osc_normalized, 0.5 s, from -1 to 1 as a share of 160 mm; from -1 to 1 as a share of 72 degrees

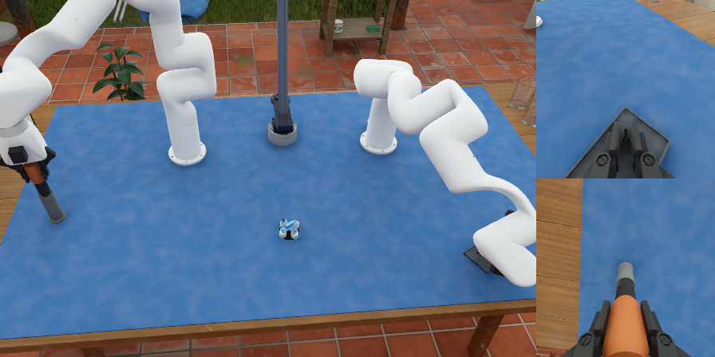R 315 -702 190, 0 0 -100, -17 98 0, 38. L 539 524 31, -71 30 -64, 39 92 0, 14. Camera 1238 -154 1045, -70 6 -71, 8 100 0

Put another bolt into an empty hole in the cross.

[0.000, 0.000, 0.000, 0.000, 0.000, 0.000, 0.37, 0.001, -0.001, 0.001, 0.000, 0.000, 0.000, 0.91]
